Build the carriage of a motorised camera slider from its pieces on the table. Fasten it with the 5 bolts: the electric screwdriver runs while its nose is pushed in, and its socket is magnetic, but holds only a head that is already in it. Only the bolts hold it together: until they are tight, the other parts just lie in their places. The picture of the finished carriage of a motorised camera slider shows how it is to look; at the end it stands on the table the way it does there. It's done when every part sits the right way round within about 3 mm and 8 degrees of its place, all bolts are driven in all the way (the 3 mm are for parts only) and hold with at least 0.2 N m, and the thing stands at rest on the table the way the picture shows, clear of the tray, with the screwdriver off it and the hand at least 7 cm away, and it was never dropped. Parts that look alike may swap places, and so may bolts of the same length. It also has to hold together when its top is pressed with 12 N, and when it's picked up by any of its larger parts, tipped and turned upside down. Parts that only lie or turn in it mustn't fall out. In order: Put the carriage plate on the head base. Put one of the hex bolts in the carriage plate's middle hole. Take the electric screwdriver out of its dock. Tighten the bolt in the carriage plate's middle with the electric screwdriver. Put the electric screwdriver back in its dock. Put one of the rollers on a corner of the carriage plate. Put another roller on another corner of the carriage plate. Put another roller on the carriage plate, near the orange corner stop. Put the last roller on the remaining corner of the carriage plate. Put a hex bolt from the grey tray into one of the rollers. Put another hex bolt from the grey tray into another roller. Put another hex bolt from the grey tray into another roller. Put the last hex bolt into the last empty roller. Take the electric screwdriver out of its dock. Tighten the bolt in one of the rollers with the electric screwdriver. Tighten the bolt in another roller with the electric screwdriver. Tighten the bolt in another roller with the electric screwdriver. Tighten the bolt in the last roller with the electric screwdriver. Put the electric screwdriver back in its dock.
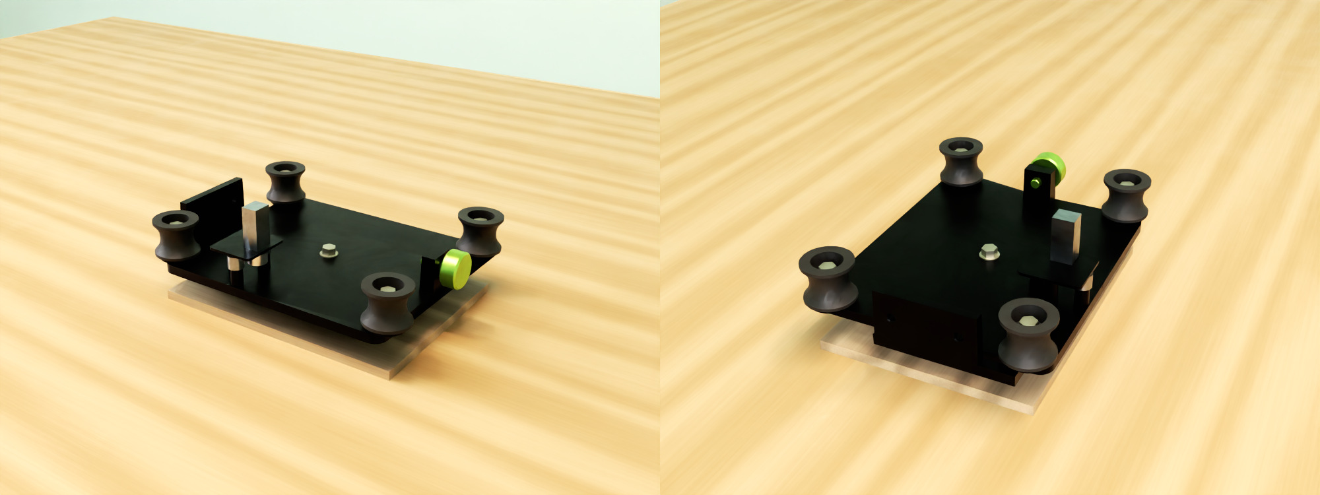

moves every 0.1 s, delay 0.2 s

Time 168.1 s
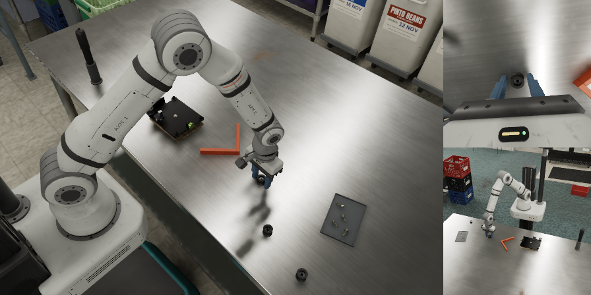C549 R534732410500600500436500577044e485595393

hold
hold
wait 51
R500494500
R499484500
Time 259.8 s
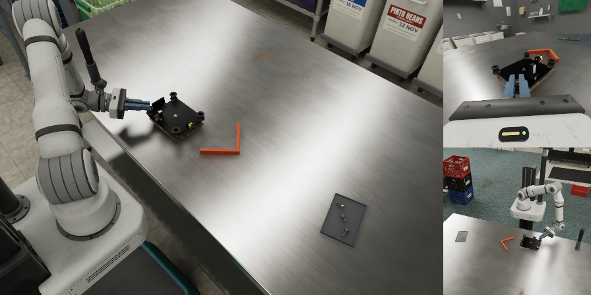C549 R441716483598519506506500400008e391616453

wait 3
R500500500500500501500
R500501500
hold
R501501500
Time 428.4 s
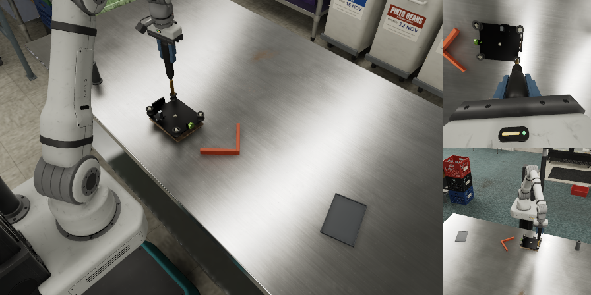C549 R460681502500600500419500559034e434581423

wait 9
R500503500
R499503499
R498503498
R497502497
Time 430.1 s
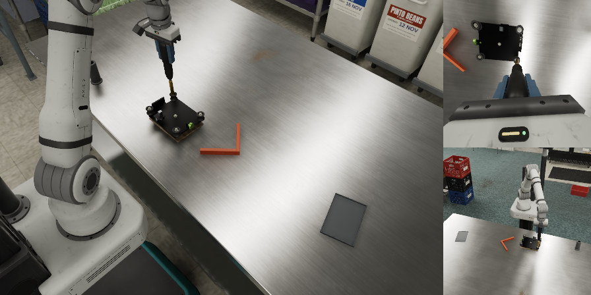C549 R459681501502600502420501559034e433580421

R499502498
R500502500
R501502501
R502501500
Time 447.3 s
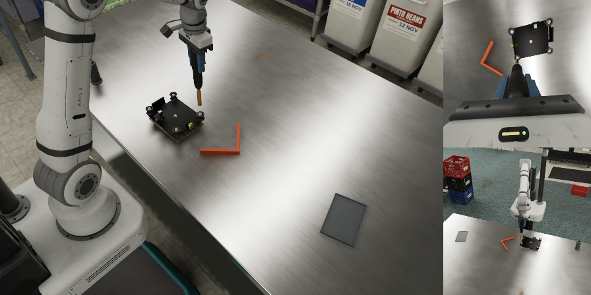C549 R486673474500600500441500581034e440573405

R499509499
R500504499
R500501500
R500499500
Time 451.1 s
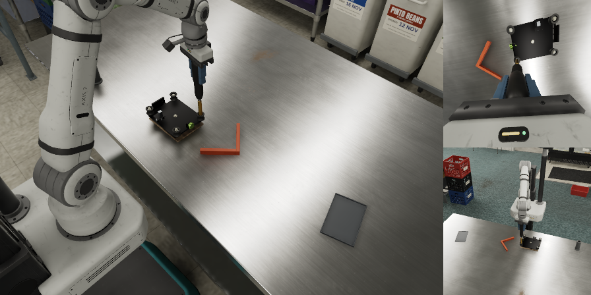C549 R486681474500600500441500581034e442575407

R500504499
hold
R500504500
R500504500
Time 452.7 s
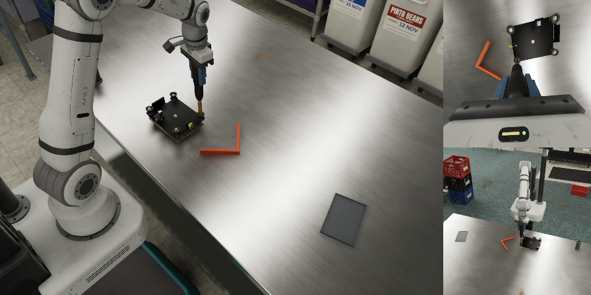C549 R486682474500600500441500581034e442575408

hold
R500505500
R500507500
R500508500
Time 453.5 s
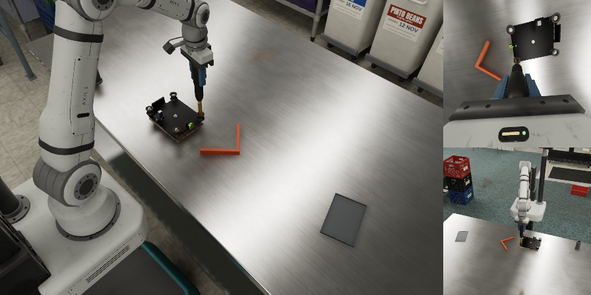C549 R486683474500600500441500581034e443576409

R500509500
R500510500
hold
hold
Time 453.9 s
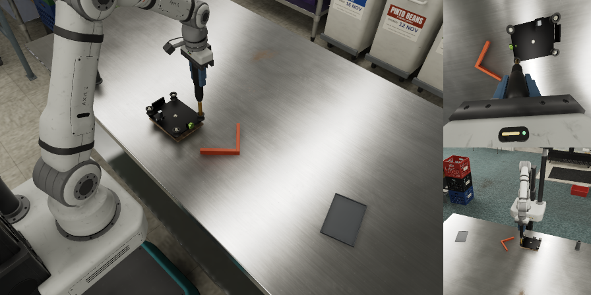C549 R486684475500600500441500581034e443576409

hold
hold
hold
hold
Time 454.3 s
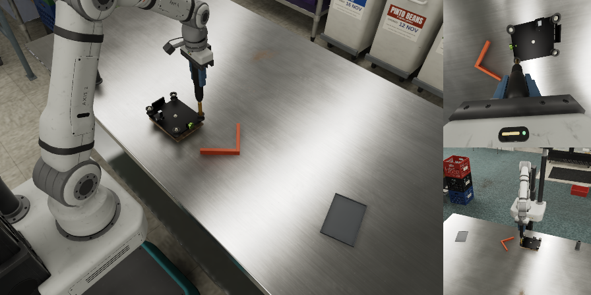C549 R486684475500600500441500580034e443576409

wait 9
R500509499
R500506499500497500500
R500496499500496500500
R501469499499497500500
R501448499
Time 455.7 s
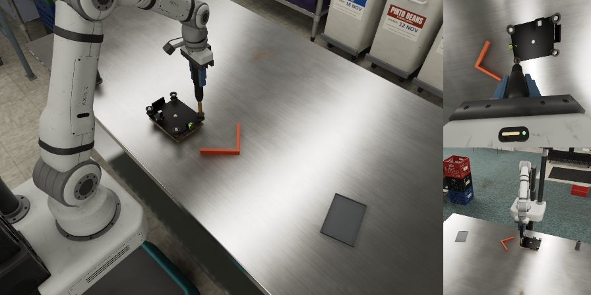C549 R486684474500600501440500580034e443576408

R501457499
R500483499
hold
hold
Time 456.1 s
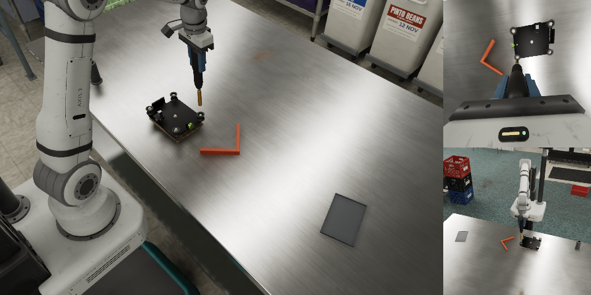C549 R486669474500600500437500578034e439573403

hold
hold
hold
hold
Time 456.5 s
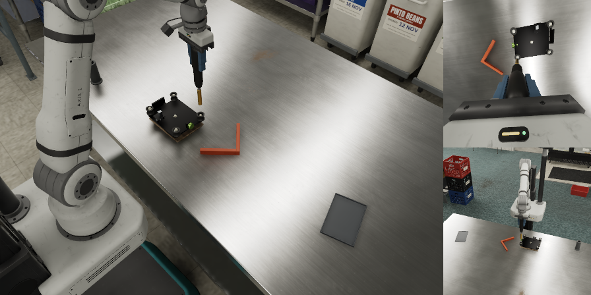C549 R486669474500600500437500578034e439573403

hold
hold
hold
hold
R500499500
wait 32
R498498498
R491497492
R483495484
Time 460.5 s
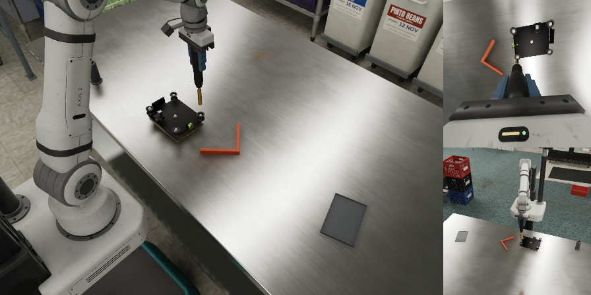C549 R486669474500600500437500578034e439572403

R473491475
R468489470500499500500
R467490469
R471493473
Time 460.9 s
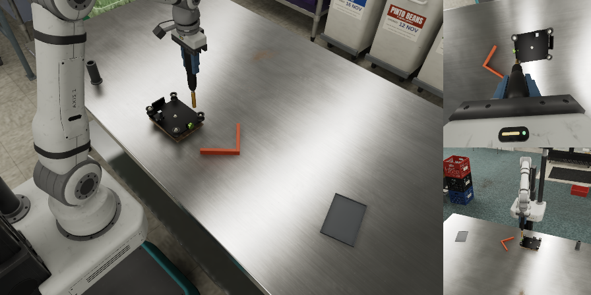C549 R480667468500600500438500578034e434569397

R479495480
R486495487
R493497493
hold
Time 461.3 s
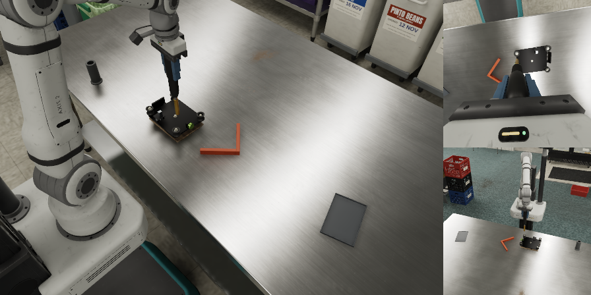C549 R468664458500600500437500578034e426565385

R500499500
hold
hold
hold
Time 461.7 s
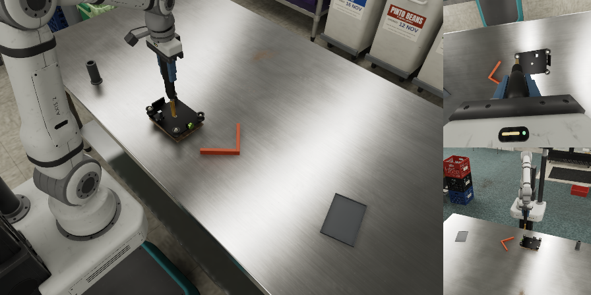C549 R466664456500600500437500578034e424565383

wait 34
R500500500
R499505500
R499512500
R499519500
R500523500
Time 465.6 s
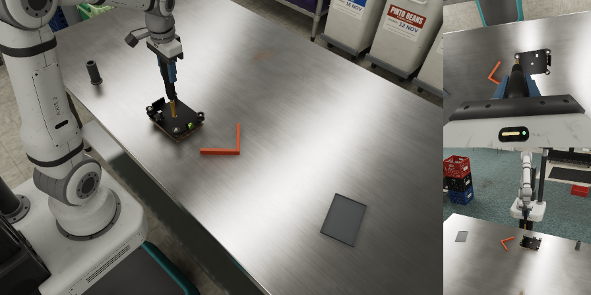C549 R466666456500600500437500578034e425565383

R500523500
R500519499
R500513500
R501508500
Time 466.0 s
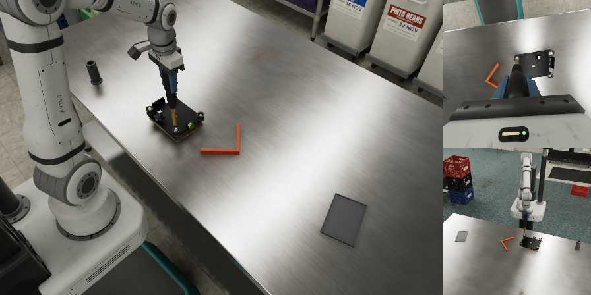C549 R466675456500600500437500578034e427566387

R500504500
R500502500
hold
R500499500
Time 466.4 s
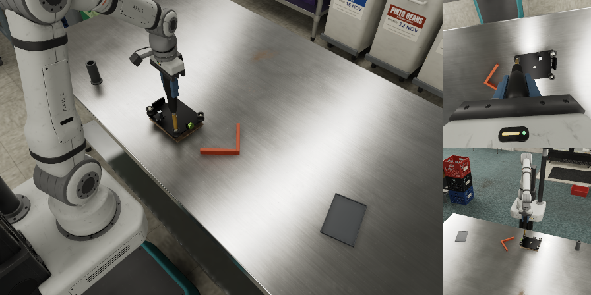C549 R466679456500600500437500578034e428567390

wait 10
R500499499
R500500499
R500502499
R500504499
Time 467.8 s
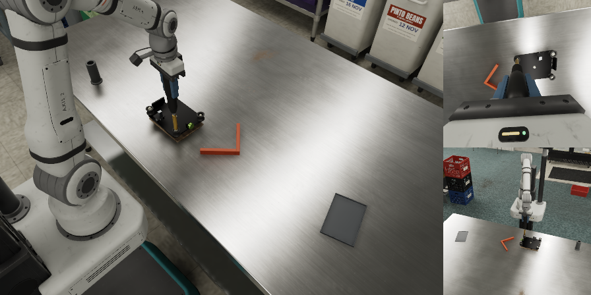C549 R466679456500600500437500578034e428567390

R500505500
R501505499
R501505499
hold
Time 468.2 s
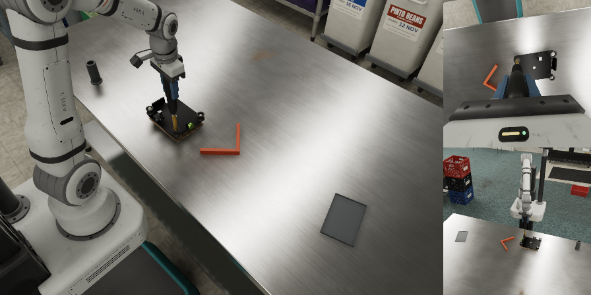C549 R466681456499600501437499578034e429567390

hold
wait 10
R499502499
R498502499
R497502500
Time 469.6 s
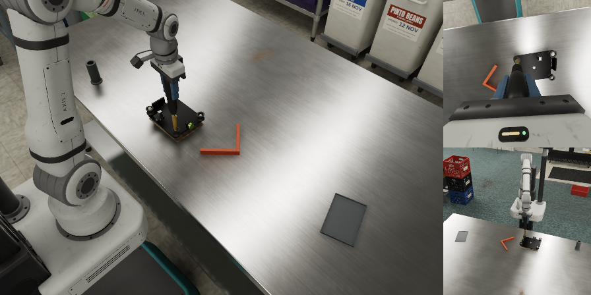C549 R466681456499600501437499578034e429567391

R496502501499500499500
R496502501
R497502502499500500500
R497502501
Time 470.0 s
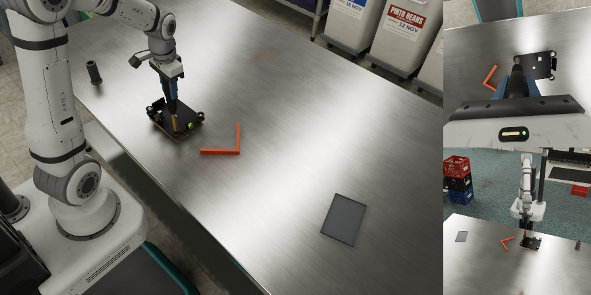C549 R465681457501600500437500578034e428567391

hold
R499502499
R501501498
R502501497500500501500
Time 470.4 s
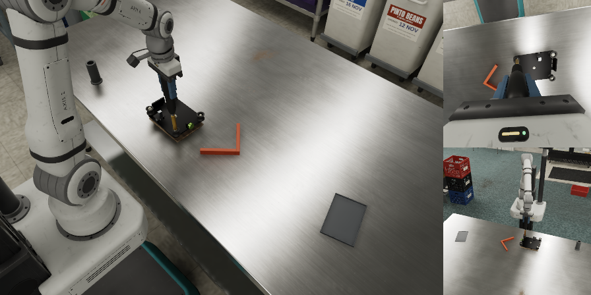C549 R464681457502600499437502578034e428567391

R502501497
R502501497
R502501497
R502501497
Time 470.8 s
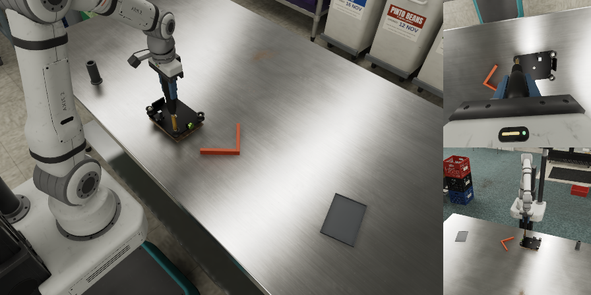C549 R465681456501600500437501578034e428567391

R502500498
hold
R502499498
hold
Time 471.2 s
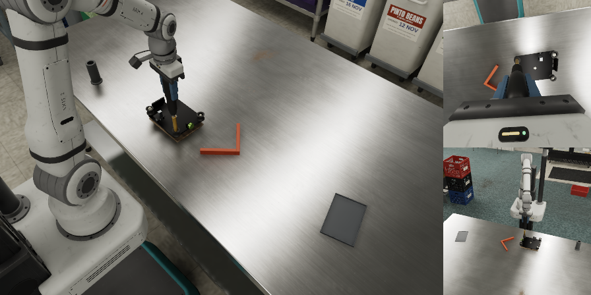C549 R466681455501600500437501578034e429567390

hold
hold
hold
hold
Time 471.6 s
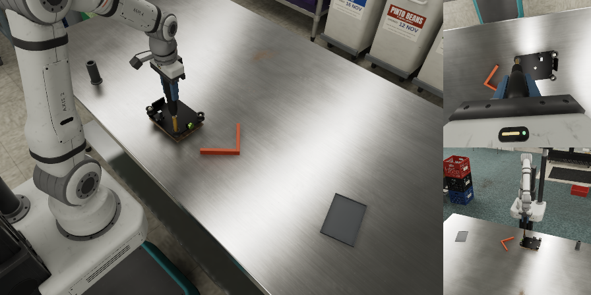C549 R466681455500600500437500578034e429567390

hold
R501500498
hold
R502499498
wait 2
R500500499
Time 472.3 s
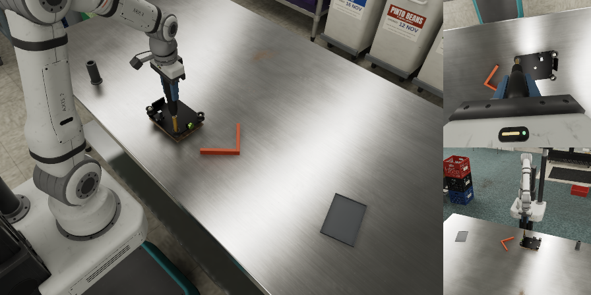C549 R466681455500600501437500578034e428567390

hold
R500501500
R499501501
R498502502
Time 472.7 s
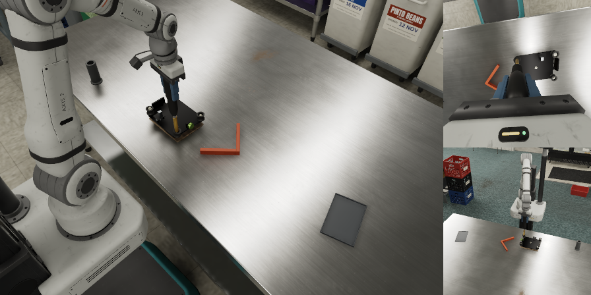C549 R466681455501600500437501578034e428567390

R498502503
R498503503
R498503502
R498503501
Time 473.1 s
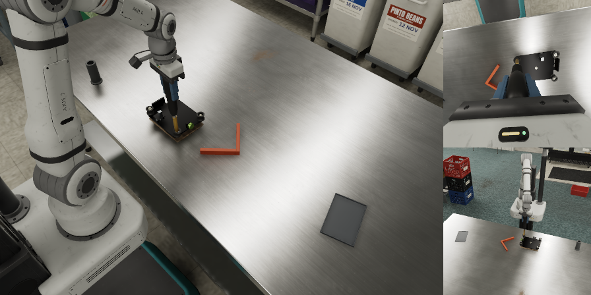C549 R466681455502600498437503578034e429567391

hold
hold
hold
hold
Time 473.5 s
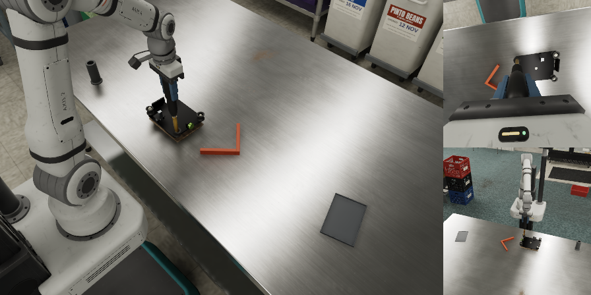C549 R466681455502600498437503577034e428567391

hold
hold
hold
hold
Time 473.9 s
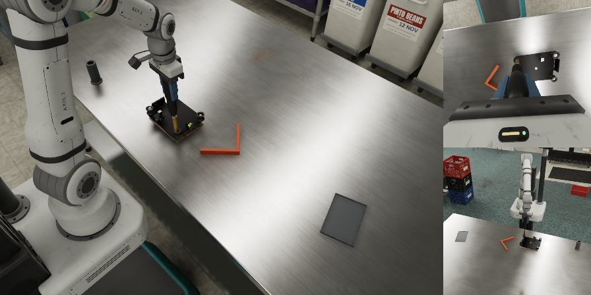C549 R465681455502600498437503577034e428567391

hold
hold
hold
R500502501502500502500
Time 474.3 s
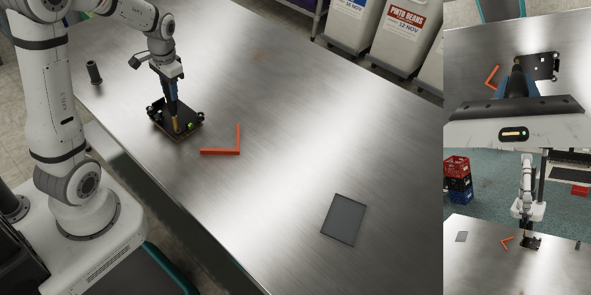C549 R465681455502600498437503577034e428567391

R501502501503500503500
hold
hold
hold
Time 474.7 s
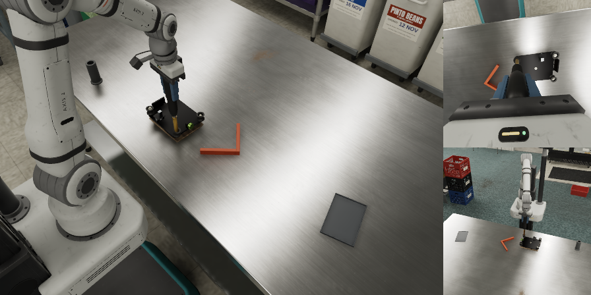C549 R466681455501600499436501577034e429567391

hold
R498502502
hold
hold
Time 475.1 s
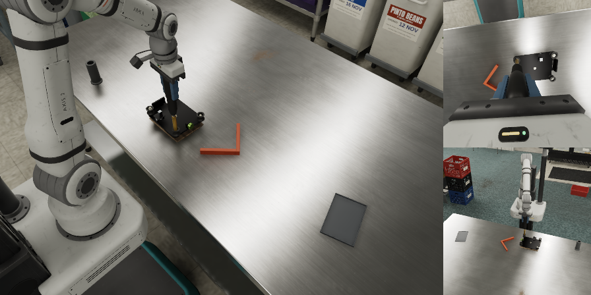C549 R466681455500600500436500577034e429567391

hold
hold
hold
hold
hold
R499504501
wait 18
R501503498
R502502495
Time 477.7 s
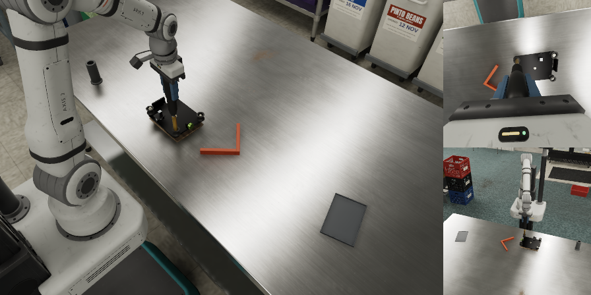C549 R466681455500600500437500577034e429567391

R502502494
R502502495
R501503496
R501503495
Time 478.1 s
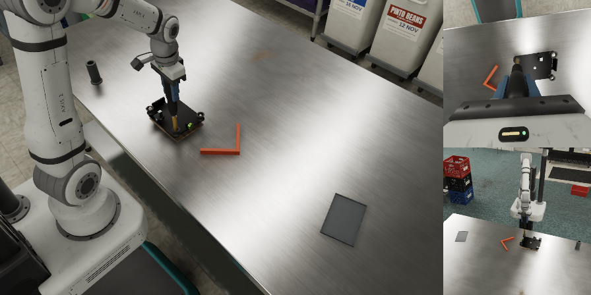C549 R466681454499600503437497577034e428567389

hold
R501503496
R501502498497500498500
R500502500
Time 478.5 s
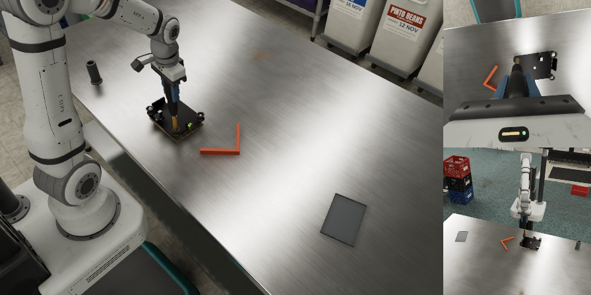C549 R466681454499600504437496577034e428566388

R499502501
R499502502
R499502502
R499502502
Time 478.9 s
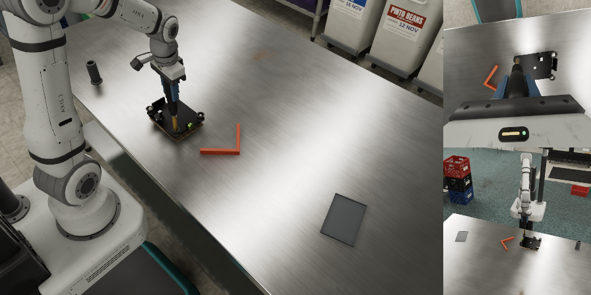C549 R466680454500600502437498577034e428566389

R498502502
R498502503
hold
R499502502501500501500
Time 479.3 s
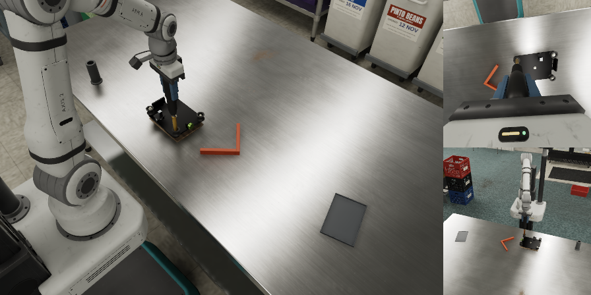C549 R466680455501600501437500577034e428567389

hold
hold
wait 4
R500503500
hold
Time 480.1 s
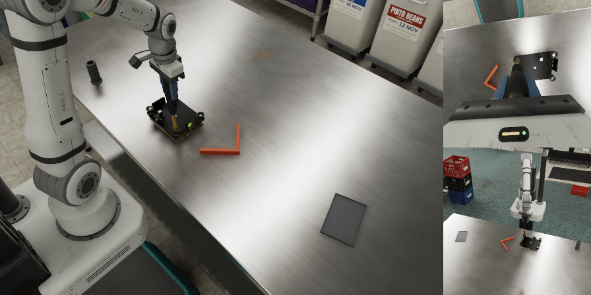C549 R466680455501600500437500577034e428567390

R500504499
R500504499
R500504499
hold
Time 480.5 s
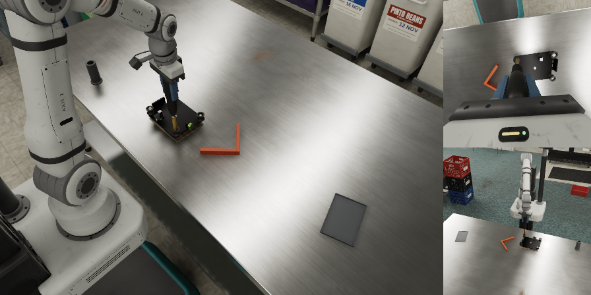C549 R466681455500600501437499577034e428567389

hold
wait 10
R500504500
hold
hold
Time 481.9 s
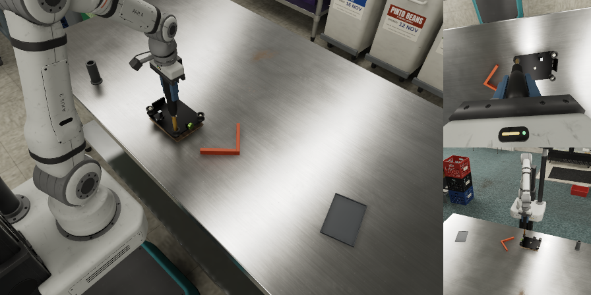C549 R466681455500600501437499577034e428567389

R500504500
hold
hold
hold
